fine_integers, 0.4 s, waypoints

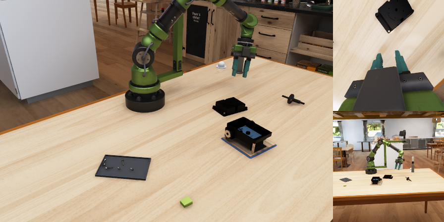R 212 363 104, 12 -28 -95, -66 -74 13, 38. Camera 875 -647 553, -66 58 -48, 66 75 0
21209,36295,10394,27193,-10154,3149,3765

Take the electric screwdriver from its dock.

18097,41000,14394,29939,-4145,1600,5204
